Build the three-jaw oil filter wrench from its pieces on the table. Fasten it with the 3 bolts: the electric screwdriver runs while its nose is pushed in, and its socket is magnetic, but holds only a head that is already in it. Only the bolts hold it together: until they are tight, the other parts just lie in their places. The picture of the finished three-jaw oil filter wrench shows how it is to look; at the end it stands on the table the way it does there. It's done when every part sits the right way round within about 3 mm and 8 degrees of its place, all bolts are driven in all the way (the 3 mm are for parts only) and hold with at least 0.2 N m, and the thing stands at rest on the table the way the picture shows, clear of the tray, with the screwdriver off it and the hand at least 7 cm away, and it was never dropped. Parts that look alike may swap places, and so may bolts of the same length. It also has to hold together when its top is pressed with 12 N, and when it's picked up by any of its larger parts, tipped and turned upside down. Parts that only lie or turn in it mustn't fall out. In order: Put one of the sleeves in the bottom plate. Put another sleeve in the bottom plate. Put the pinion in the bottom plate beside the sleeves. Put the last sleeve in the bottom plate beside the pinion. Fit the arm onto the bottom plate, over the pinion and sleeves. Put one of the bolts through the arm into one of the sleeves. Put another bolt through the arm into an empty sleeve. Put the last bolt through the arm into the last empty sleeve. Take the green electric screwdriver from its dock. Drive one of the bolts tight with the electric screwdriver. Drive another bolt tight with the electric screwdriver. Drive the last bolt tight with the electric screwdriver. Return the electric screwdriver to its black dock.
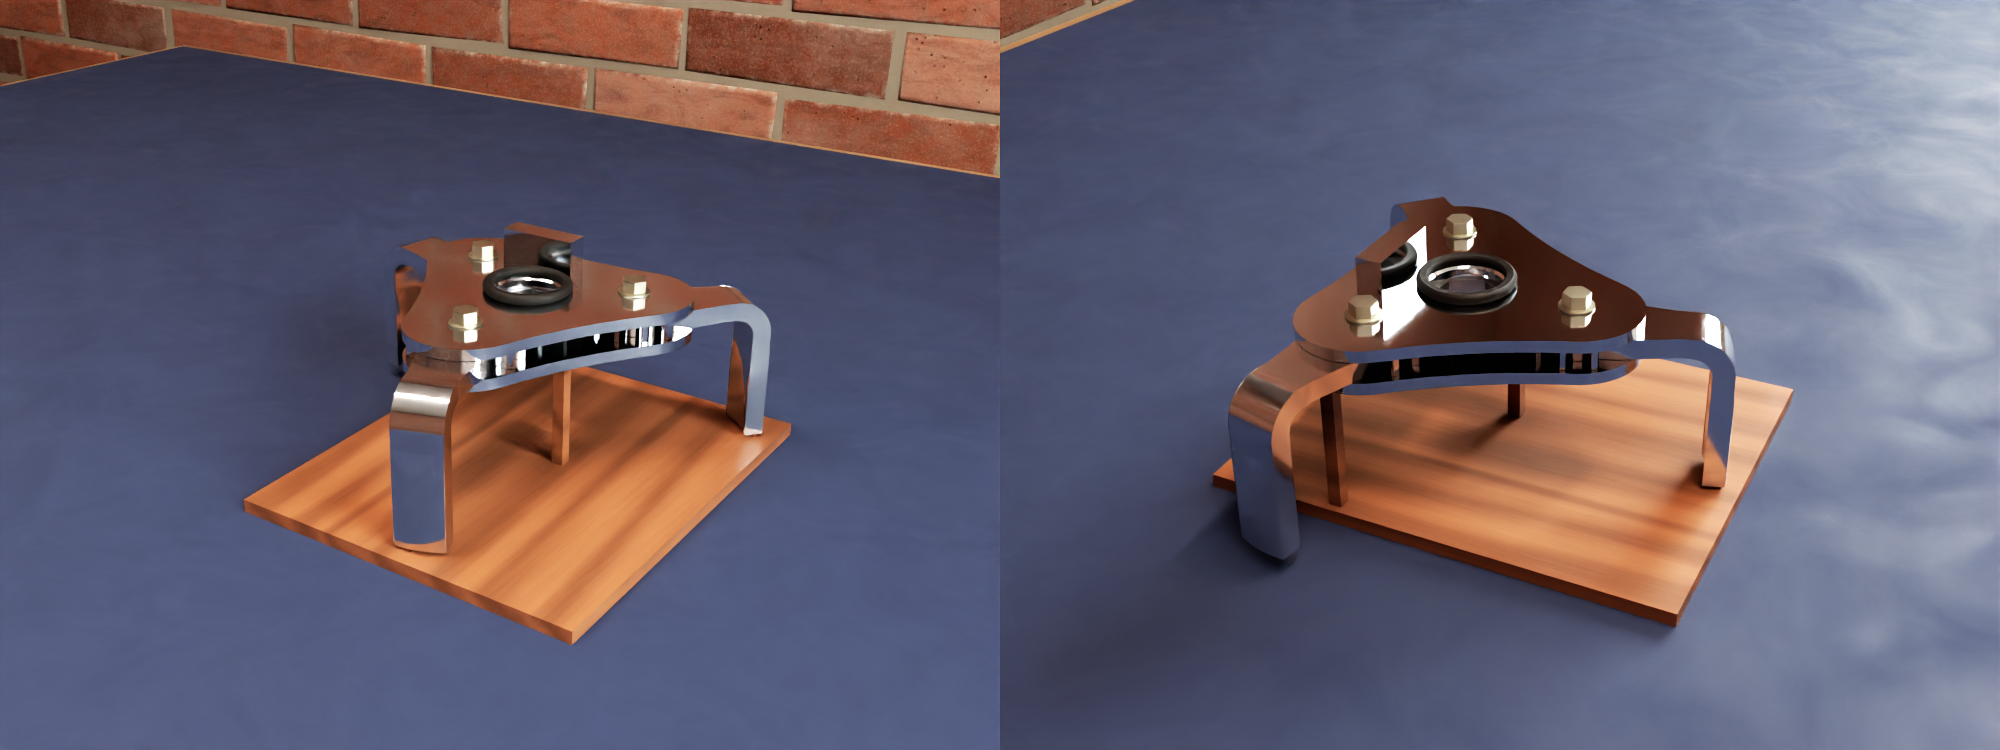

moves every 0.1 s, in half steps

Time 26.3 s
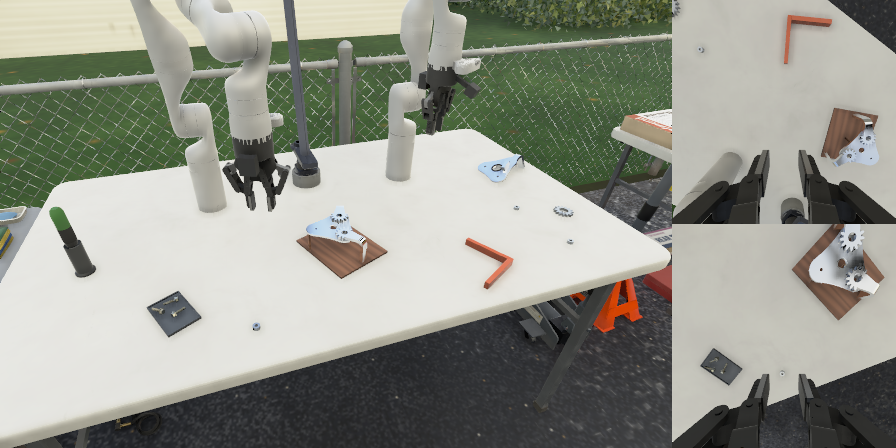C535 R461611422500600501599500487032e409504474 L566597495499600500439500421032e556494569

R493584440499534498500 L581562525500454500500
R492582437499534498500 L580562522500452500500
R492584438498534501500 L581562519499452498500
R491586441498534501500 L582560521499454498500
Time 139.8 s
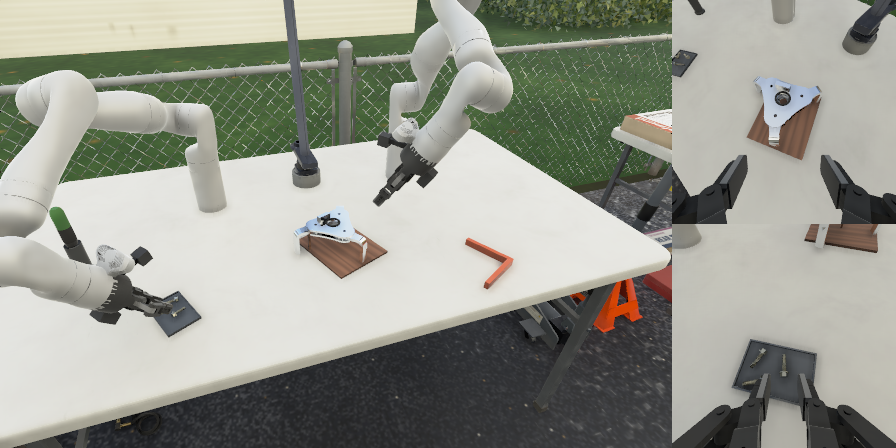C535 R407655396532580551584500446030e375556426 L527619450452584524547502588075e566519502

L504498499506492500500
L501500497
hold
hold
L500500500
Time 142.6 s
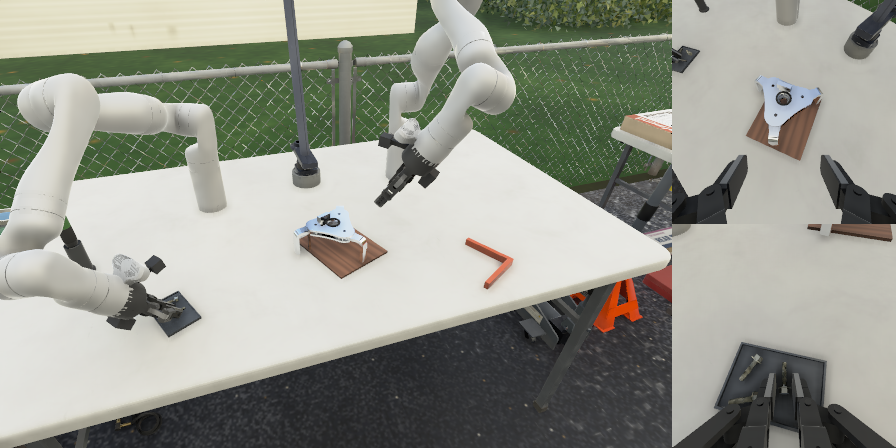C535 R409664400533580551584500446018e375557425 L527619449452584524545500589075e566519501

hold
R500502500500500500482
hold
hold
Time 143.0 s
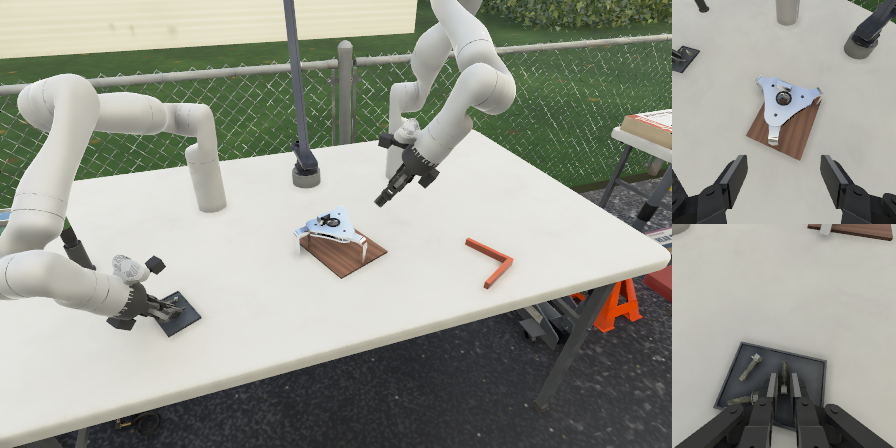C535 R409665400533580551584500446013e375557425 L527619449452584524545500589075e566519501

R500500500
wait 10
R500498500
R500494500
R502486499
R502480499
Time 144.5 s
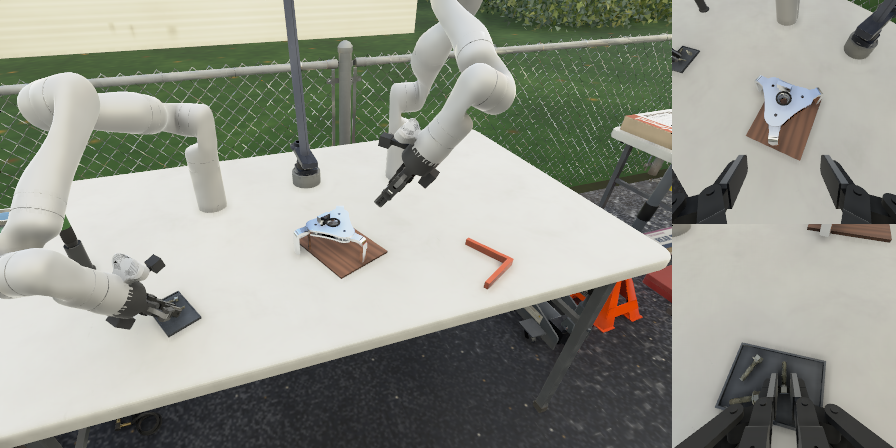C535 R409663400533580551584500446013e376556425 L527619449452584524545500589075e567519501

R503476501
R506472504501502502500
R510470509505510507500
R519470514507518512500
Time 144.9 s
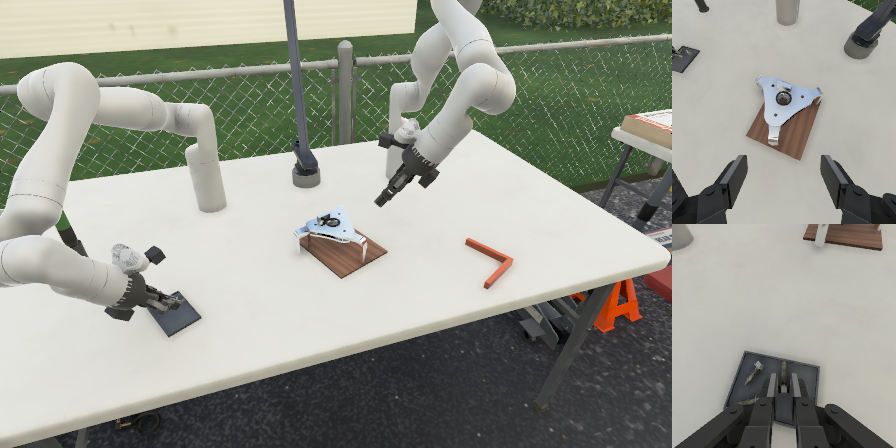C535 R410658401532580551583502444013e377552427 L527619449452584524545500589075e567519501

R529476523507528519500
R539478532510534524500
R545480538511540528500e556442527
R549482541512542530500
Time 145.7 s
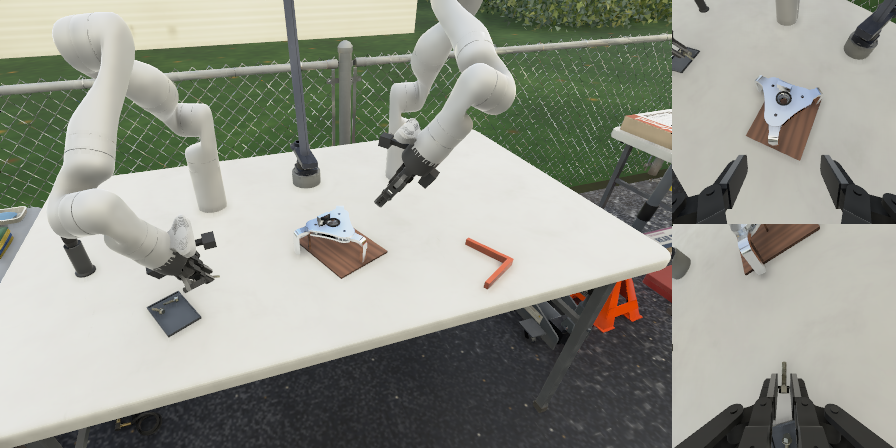C535 R428651415530583547533538413013e395533437 L527619449452584524545500589075e567520501

R544486538509544527500
R542486539510544526500
R541488537510542526500
R543488537510542526500e553472535
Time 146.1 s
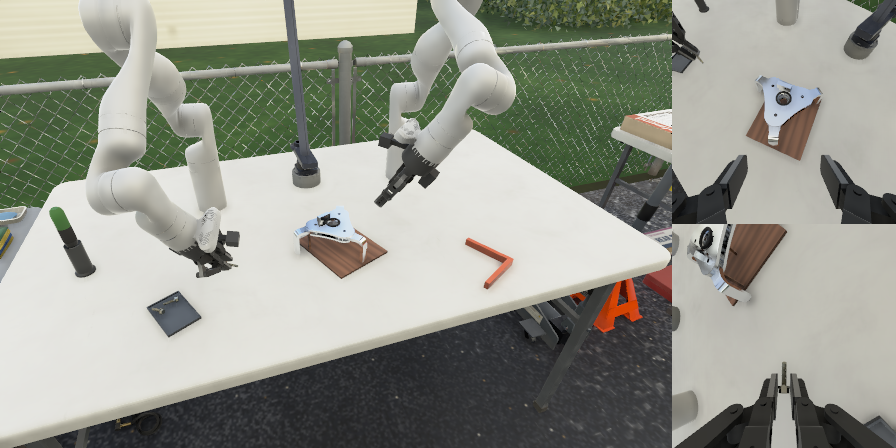C535 R437648423528585545496547412013e405525444 L527619449452584524545500589075e567520501

R542486535510542524500
R541484533509540522500
R542486535509540522500
R542484535507540523500
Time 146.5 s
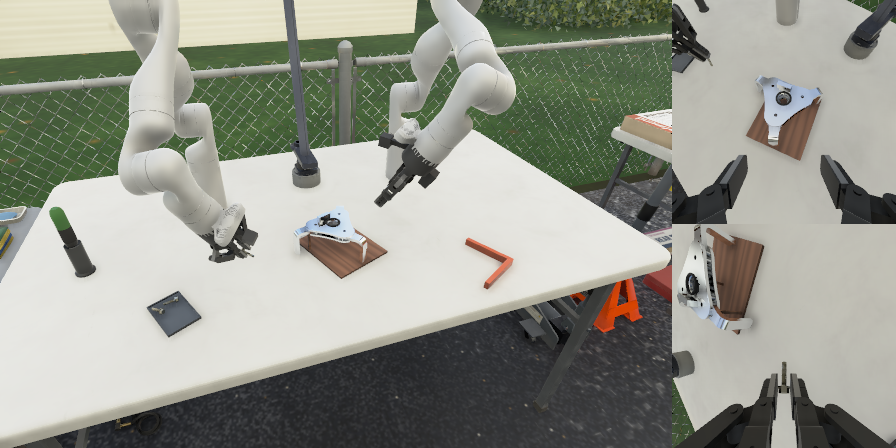C535 R445645430526587542461549422013e415520451 L527619449452584524545500589075e567520501

R542486535507540523500
R544486534506540521500
R541488537508540520500
R540488536508540520500
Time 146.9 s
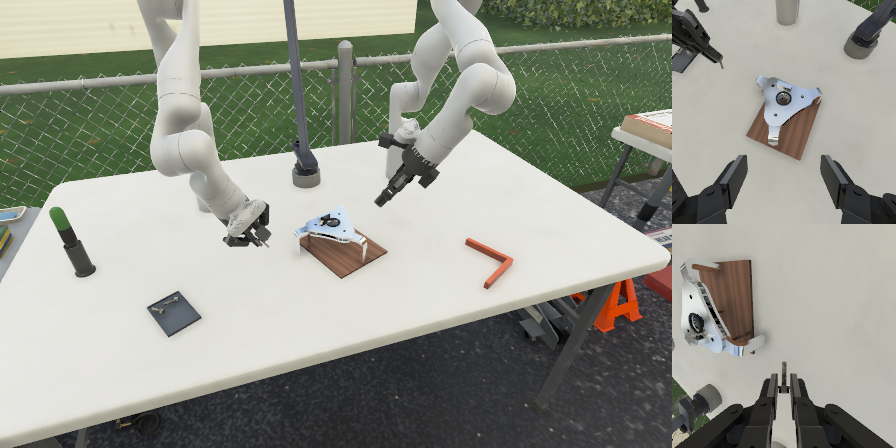C535 R454643438524588540433545441013e423515460 L527619449452584524545500589075e567520501

R541488533506540521500e541486542
R542488535507540523500e556490548
R547486537507546523500e572492561
R548486539508548525500e579496567
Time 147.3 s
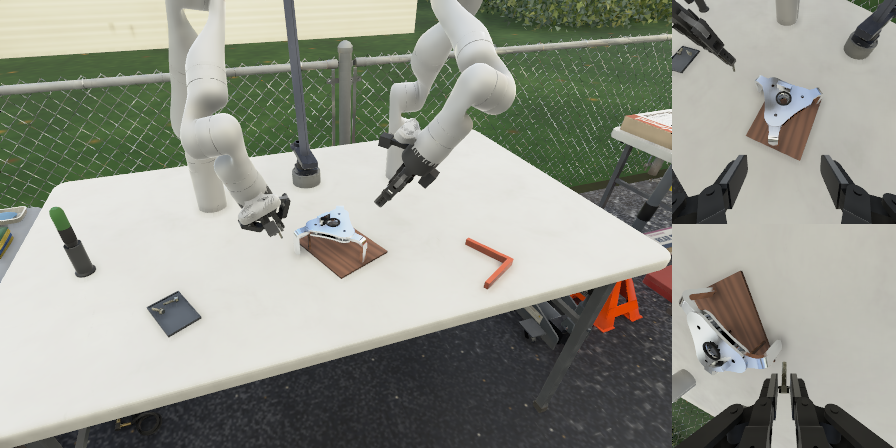C535 R463640445522590538412535468013e434513470 L527619449452584524545500589075e567520501

R548486539508548525500e573500570
R545486538507548523500e566502568
R545488538506548521500e563506570
R546490540506546521500e563512570
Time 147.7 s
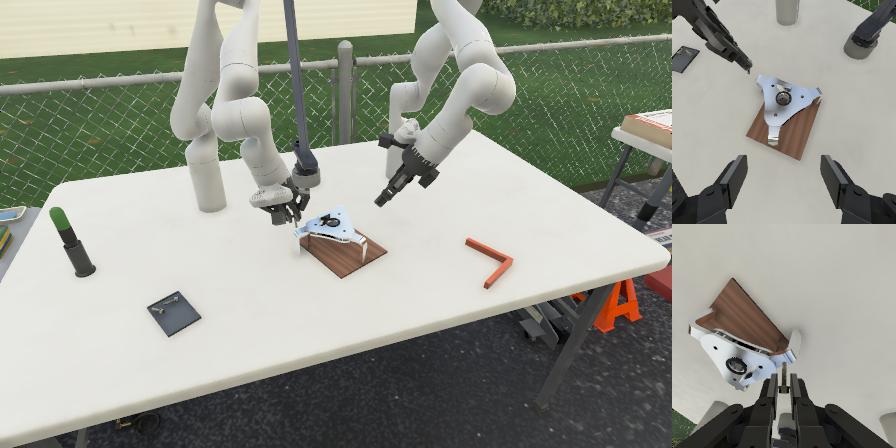C535 R472637454520591535402520504013e448513485 L527619449452584524545500589075e567520501

R547490537506546521500e563516570
R545494536506544521500e561522566
R538500530505538517500
R529510523505528513500
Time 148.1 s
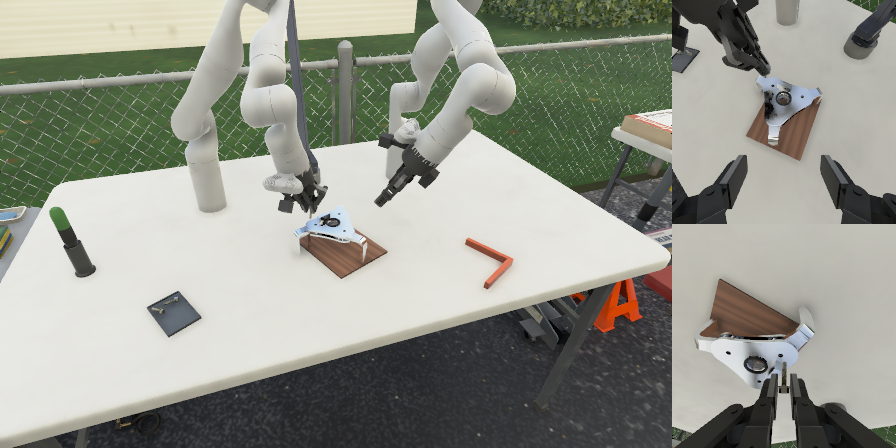C535 R481635461517593533407504536013e460516499 L527619449452584524545500589075e567520501

R516516513503518507500
R507520508501510504500
R503518503
R502512499500502500500e511510500
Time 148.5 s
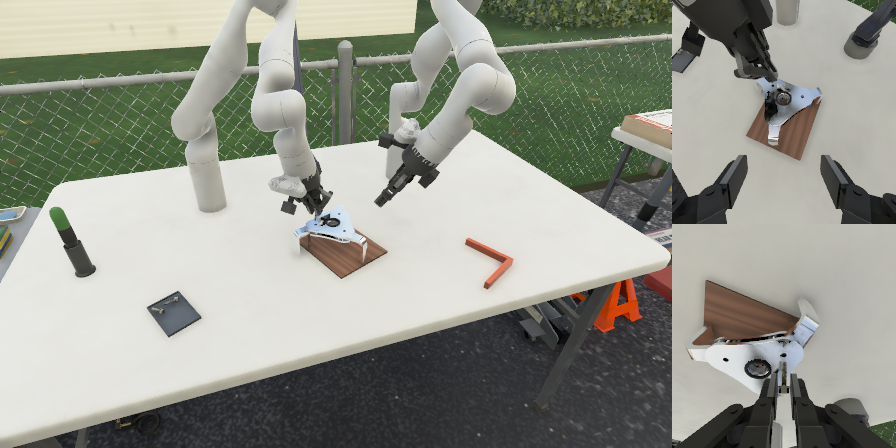C535 R484639464516593533410500544013e463518500 L527619449452584524545500589075e567519501

R499504498
hold
hold
R500500500
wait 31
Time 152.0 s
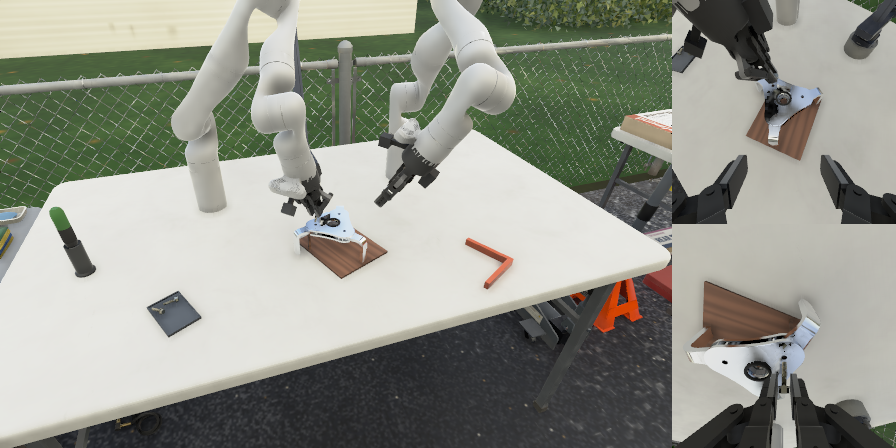C535 R484640463517593533410500545013e464519500 L527619449452584524545500589075e566519501

R500504500499500498500
R500508500500500494500
R500510500
R500508500
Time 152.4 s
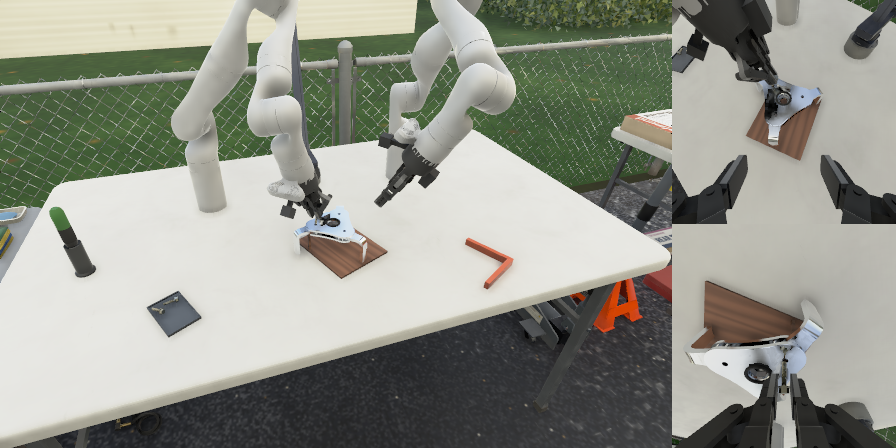C535 R484641463519592533410503544013e463519499 L527619449452584524545500589075e567519501

R499506503
R499506503
R500504500
R502502499
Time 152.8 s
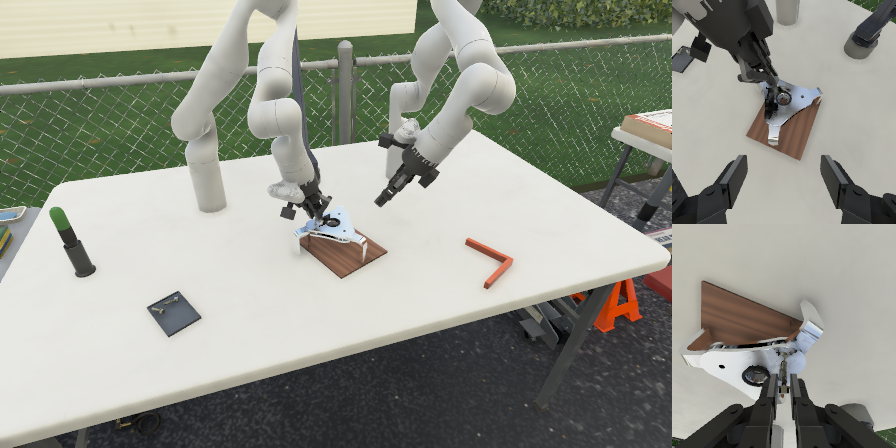C535 R484642464519593533411503545013e464519498 L527619449452584524545500589075e566519501

R504500499
hold
hold
R501502502501502497500
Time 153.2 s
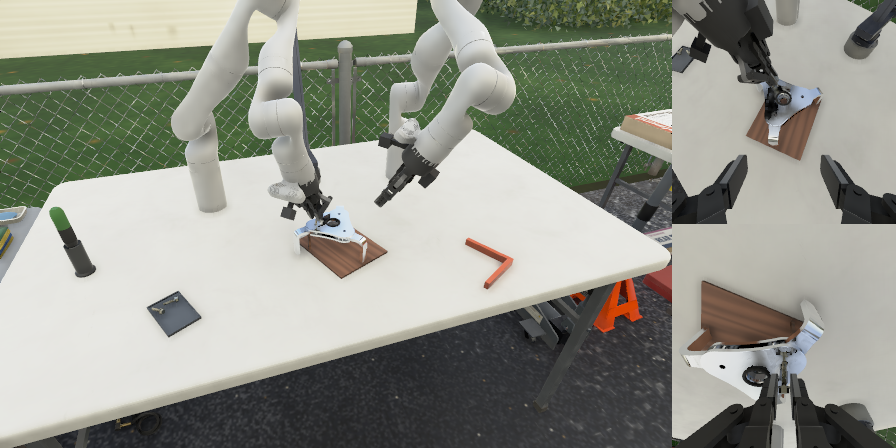C535 R484642464519593533411502545013e464520498 L527619449452584524545500589075e566519501

R500502500509502494500
R497500499514500492500
R497500497520498490500
R496500495523500487500
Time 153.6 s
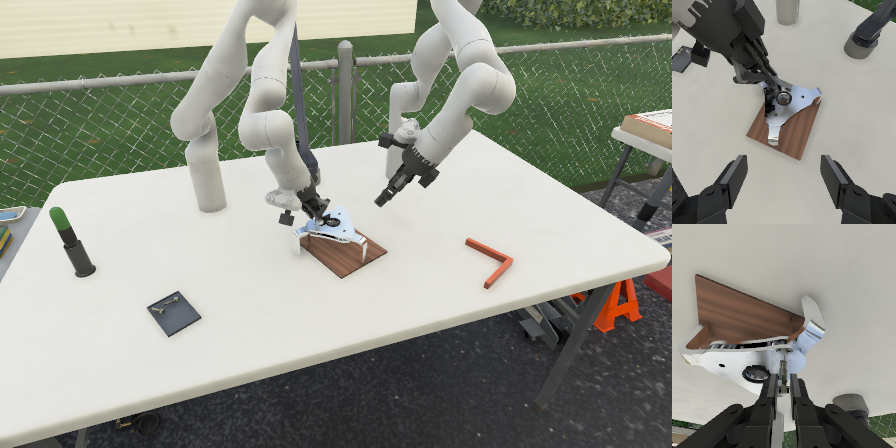C535 R484642463524587543411503545013e464522491 L527619449452584524545500589075e566519501

R497504493525500488500
R497504493523500488500
R498504494520500490500
R498504494518502491500
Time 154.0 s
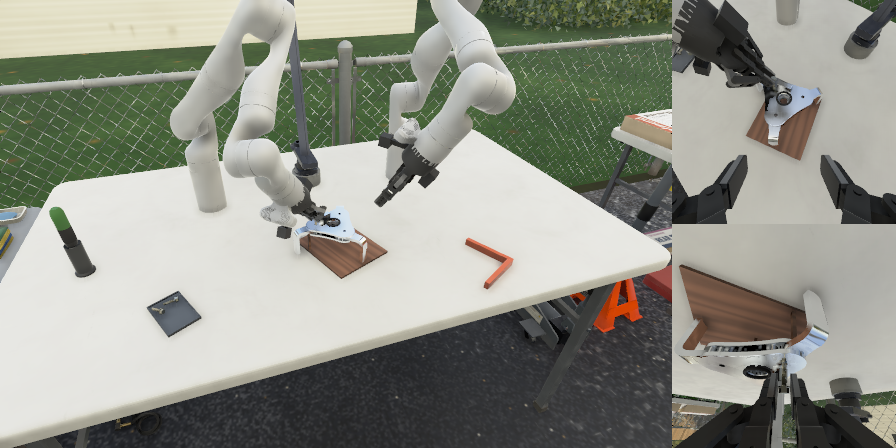C535 R483643462531577556411503545013e463528476 L527619449452584524545500589075e566519501

R498504494514502492500
R499504496510500494500
R499502496507500495500
R501504497
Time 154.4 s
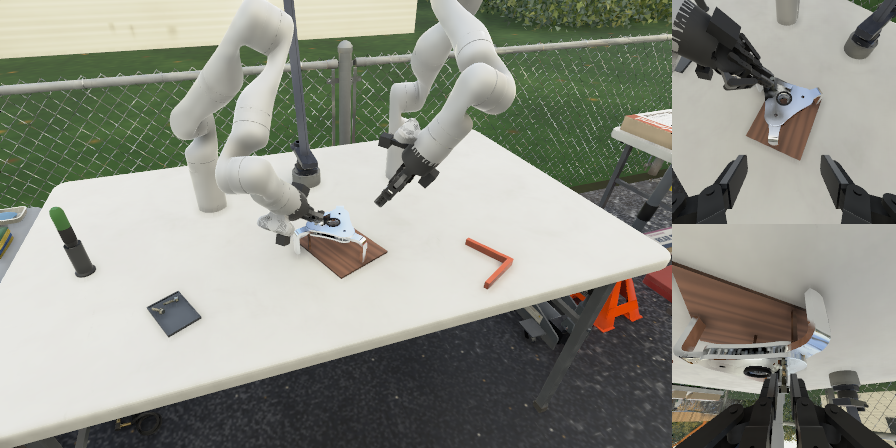C535 R483644461534572561411503546013e463532469 L527619449452584524545500589075e566519501

R500504500
hold
R500504500
R500504500
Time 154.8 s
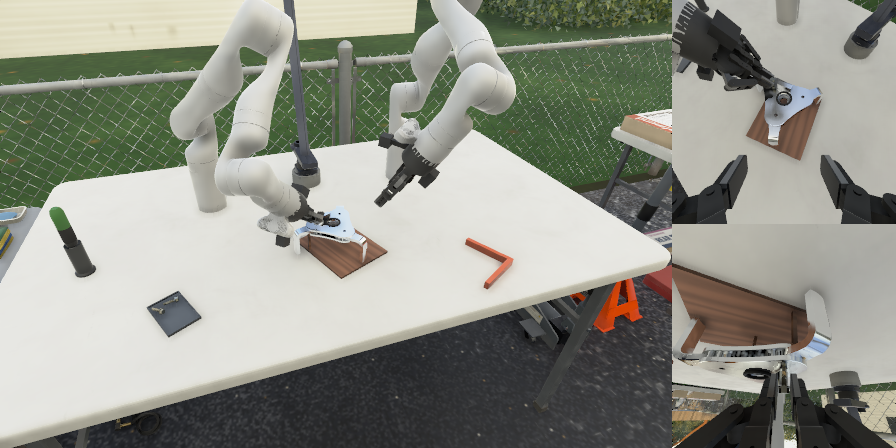C535 R483645461534572561411503546013e463533468 L527619449452584524545500589075e566519501

R500506500
R501504502
hold
hold
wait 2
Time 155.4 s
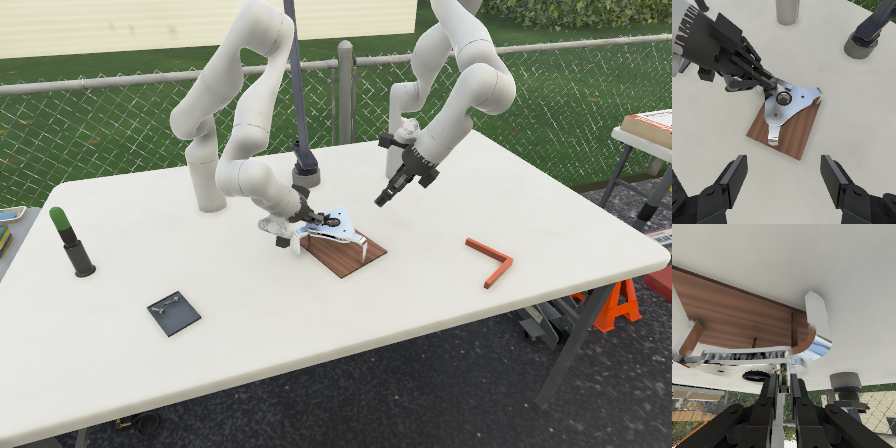C535 R483645461534572561411503546013e463533468 L527619449452584524545500589075e566519501

hold
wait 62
R500502500501500502514
R500502500501500502508
R500500500500500500500
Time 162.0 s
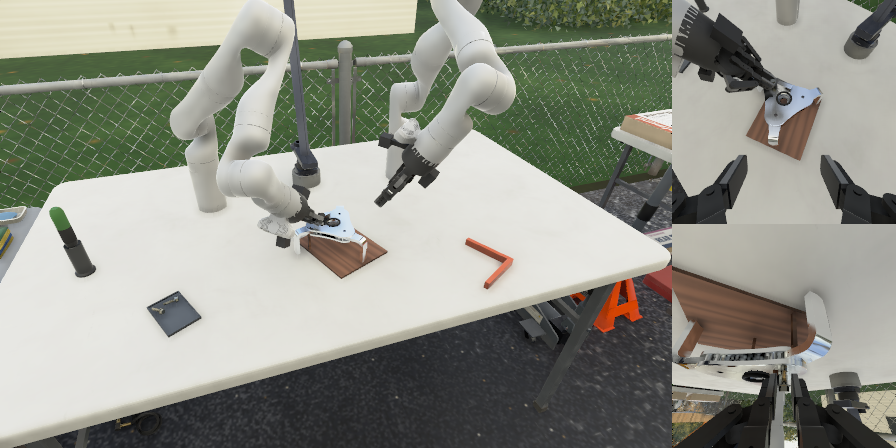C535 R483646461534572561411503546026e463533468 L527619449452584524545500589075e566519501

hold
hold
R500498500
R500494500
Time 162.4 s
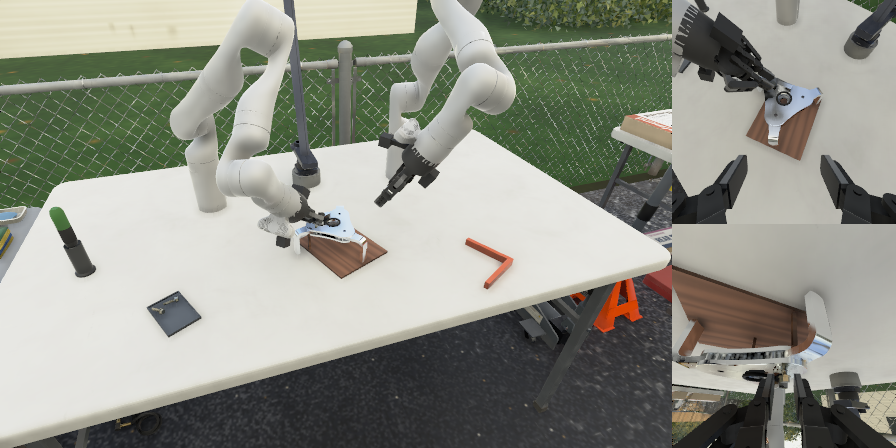C535 R483645461534572561411503546022e463533468 L527619449452584524545500589075e566519501

R500488500
R499482498e499494509
R497478497499500503500
R491480493499500507500
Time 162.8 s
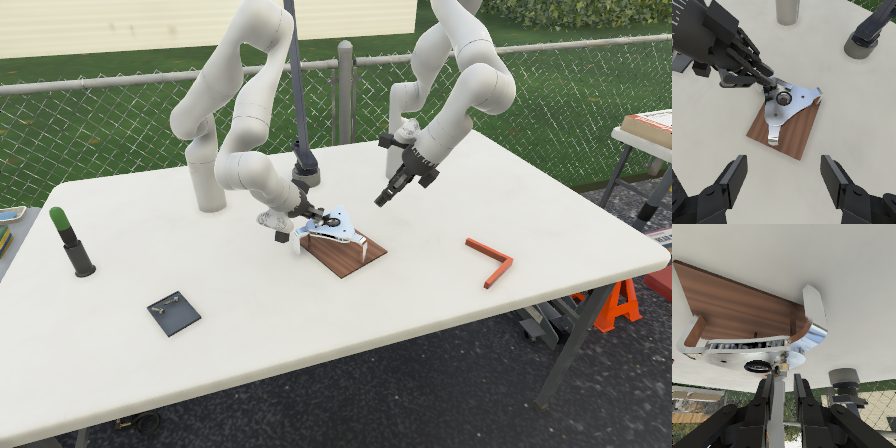C535 R482641461533573560411502546022e463531470 L527619449452584524545500589075e566519501

R479484485494502513500
R464492476490504523509
R445498466486508534500
R429508458482510542500
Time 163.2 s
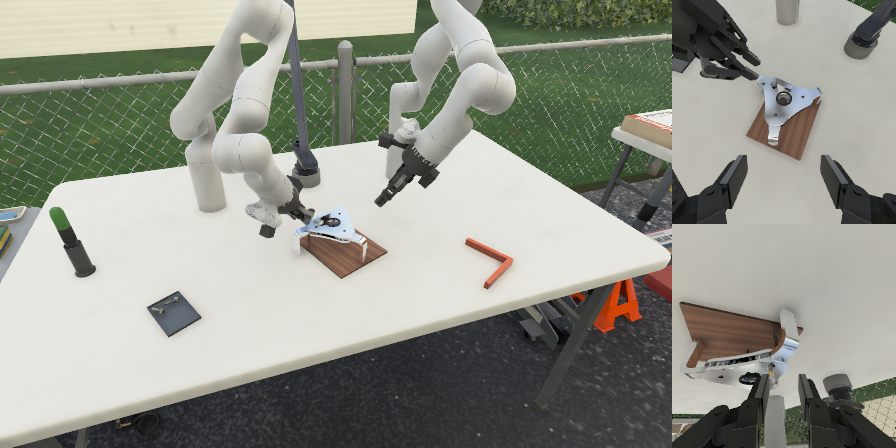C535 R473640455521582553415489551030e463528475 L527619449452584524545500589075e567520501

R419514449476512548500e528506538
R415516444473512552500
R411516441470514553500
R411516441467516552500e548530545
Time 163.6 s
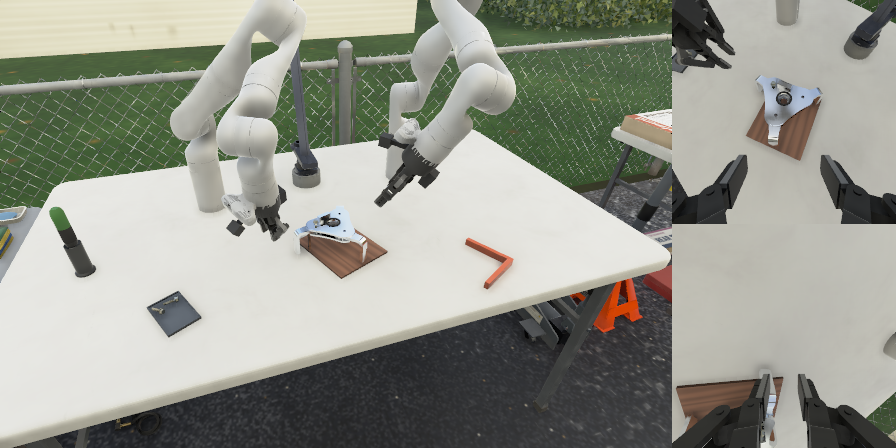C535 R455643444493593535428471563031e469530482 L527619449452584524545500589075e567520501

R412516443464516549500
R410514443461514548500
R409516446460514544500e561554549
R410516443457516543500
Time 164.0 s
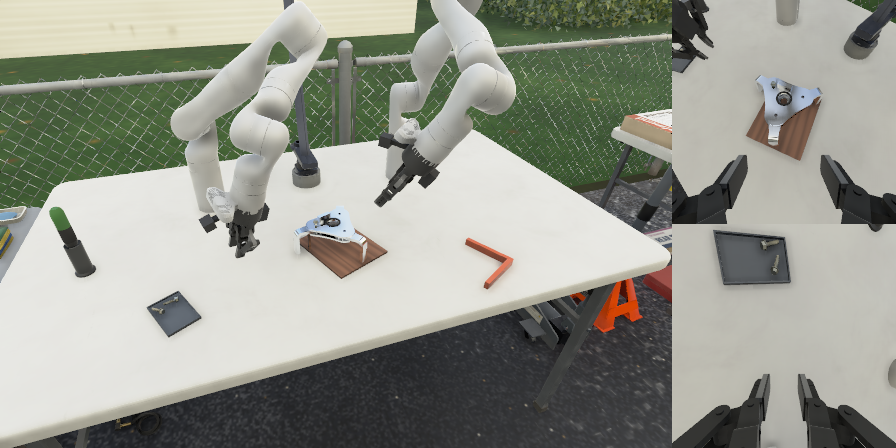C535 R436646432466593512447470579031e479538491 L527619449452584524545500589075e567520501

R410516442454516540500
R413512440453514538500
R417514445454512536500
R428518449456508531500
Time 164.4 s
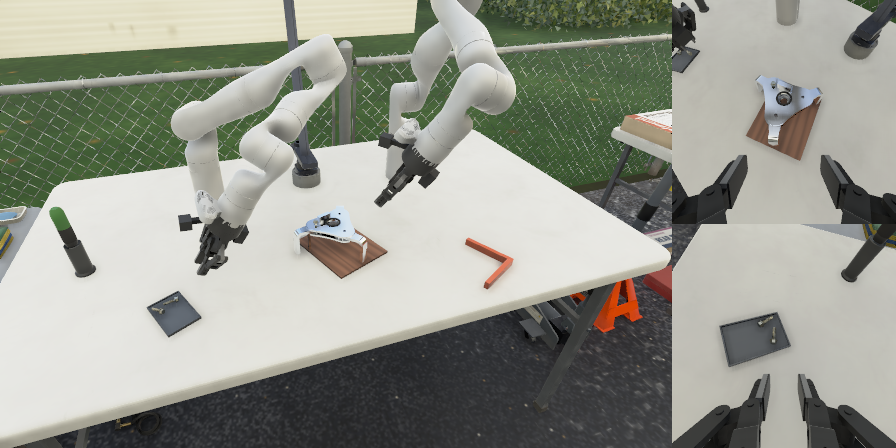C535 R419649420443581488462486591031e491555497 L527619449452584524545500589075e567520501

R439524462462506524500e543604521
R455526473471504518500
R472528483483502511500
R485526489490500506500
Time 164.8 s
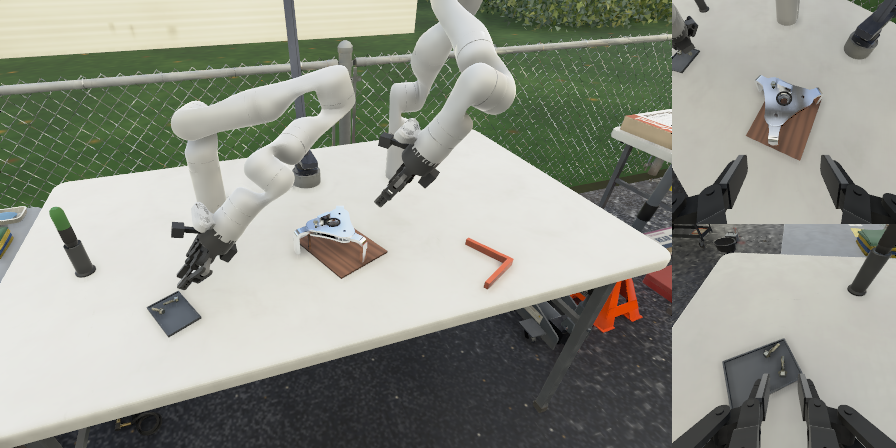C535 R411654415434571477465498594031e498573500 L527619449452584524545500589075e567519501

R491518495
R498512501
R500506500500500500500
hold
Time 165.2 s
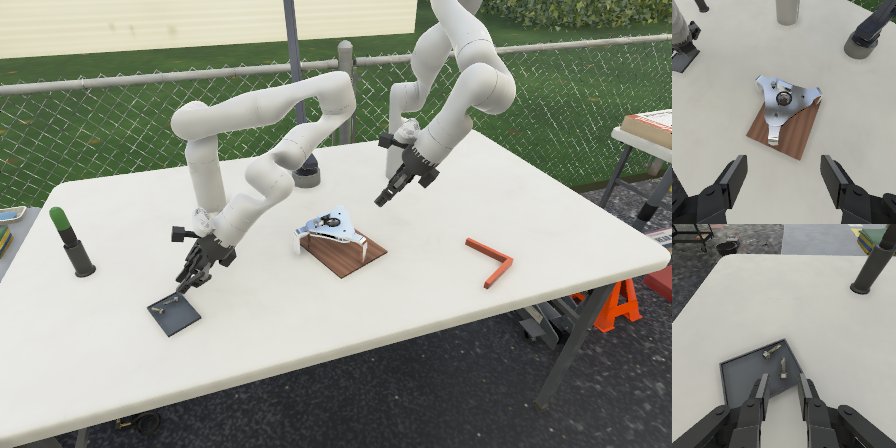C535 R410656415433570476465499594031e499576500 L527619449452584524545500589075e566519501

hold
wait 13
R497502499500500500488
R494506496
R487514494
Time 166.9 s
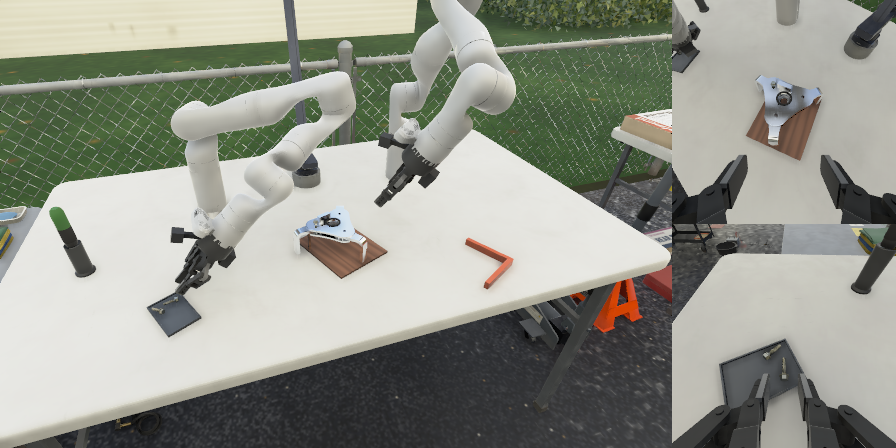C535 R409657414433570476465499594028e499576499 L527619449452584524545500589075e566519501

R482524492
R480528493
R483524494
R488520498
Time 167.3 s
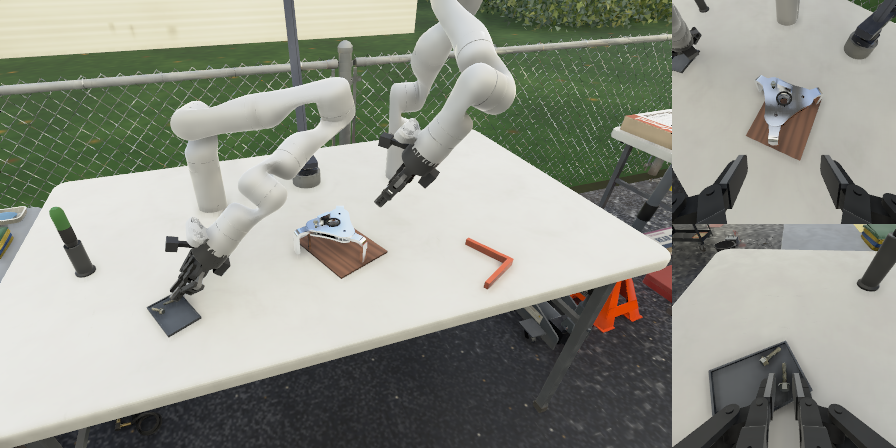C535 R406662413433570476465499594018e498579494 L527619449452584524545500589075e567519501

R494514500
R498510501
R500506500
R500504500
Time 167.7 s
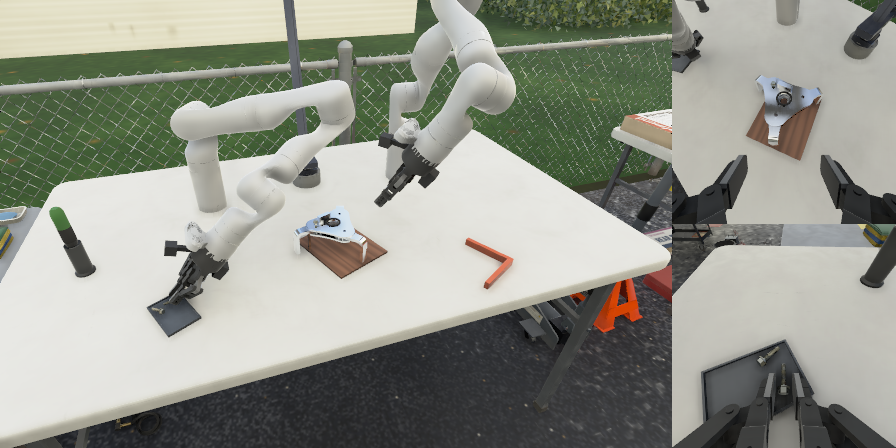C535 R405664413433570476465499594019e498580493 L527619449452584524545500589075e566519501

hold
R500500500500498500482
hold
hold
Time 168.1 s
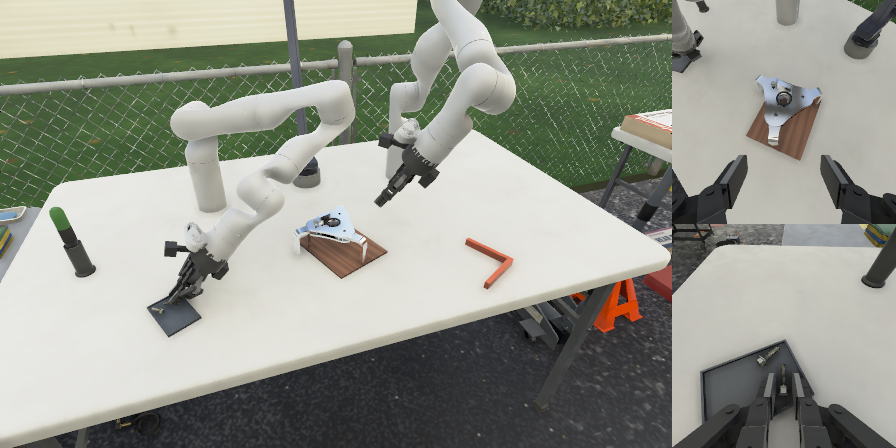C535 R405665413433570475465499594015e498580493 L527619449452584524545500589075e566519501

hold
hold
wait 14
R500498500
R503494501
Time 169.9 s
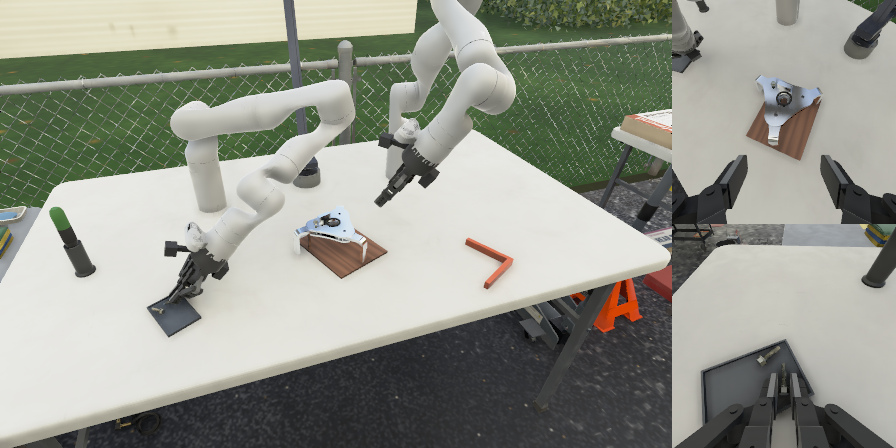C535 R405665413433570475465499594013e498580493 L527619449452584524545500589075e566519501

R502488499
R500484500
R501478502
R506470504502500499500
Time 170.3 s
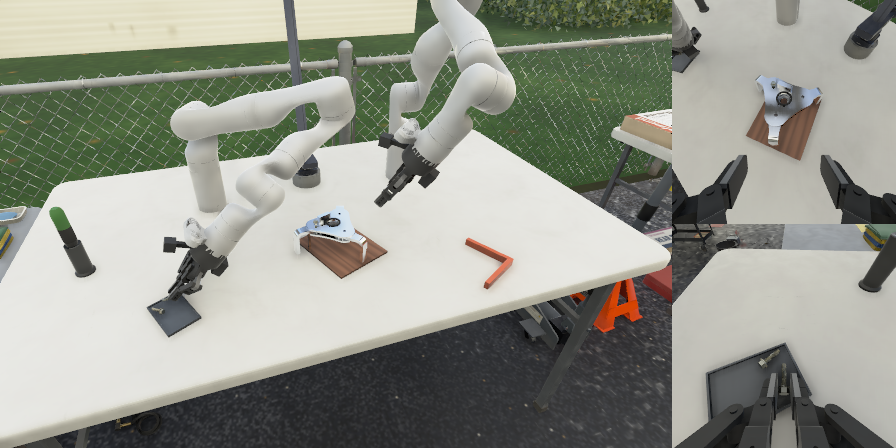C535 R405661413433570475465499594013e498577494 L527619449452584524545500589075e567519501

R519464510505498496500
R532460520510496494500
R549458532513494490500
R565456543519492488500e483430544
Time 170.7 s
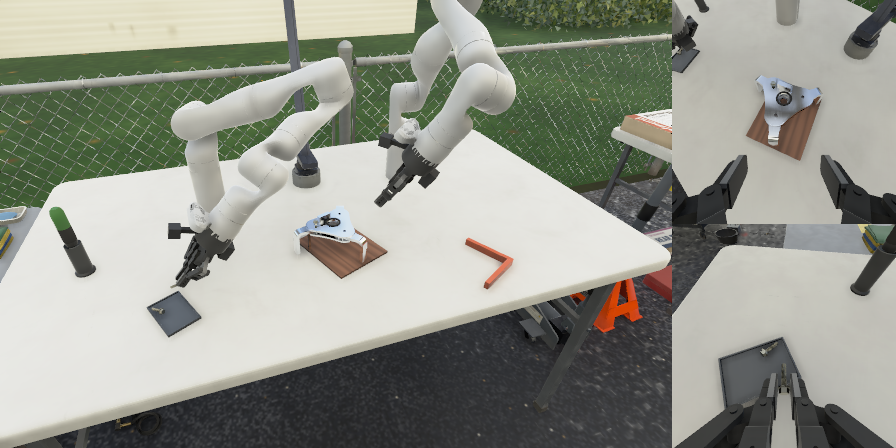C535 R412653417438575478462495592013e496566500 L527619449452584524545500589075e567520501

R576458554524488484500
R583458561526486483500
R588460564525486481500
R592462562524486480500e464428545
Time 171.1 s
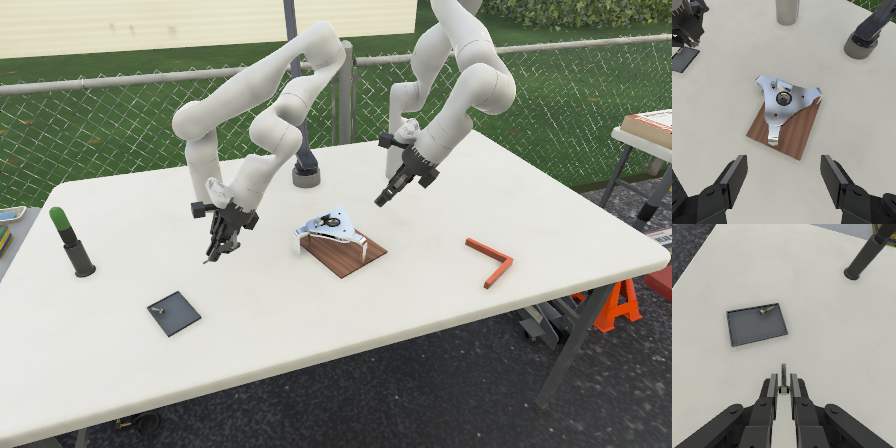C535 R429644429449585485451486586013e490548511 L527619449452584524545500589075e566520501

R591466560524486480500
R589468561524484480500
R589470561523484478500
R589476561521484478500
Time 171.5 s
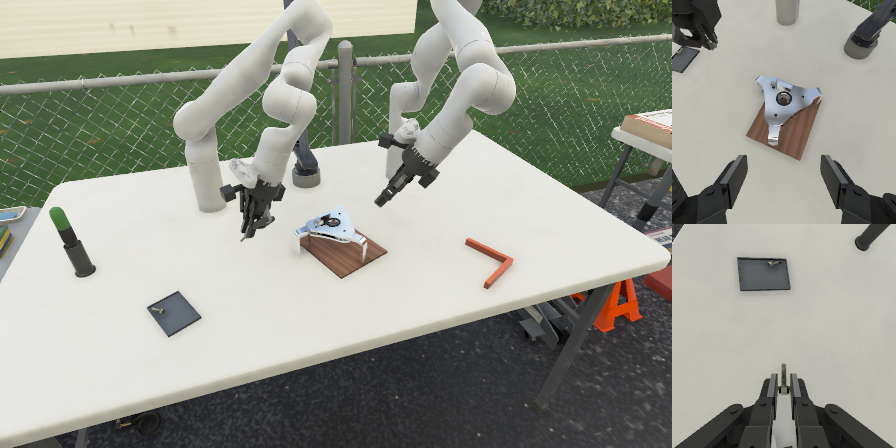C535 R447637442464593495439481577013e481534518 L527619449452584524545500589075e566520501

R591482560521484477500e464456517
R589488561521482477500
R589490561518482475500
R591494560518482475500
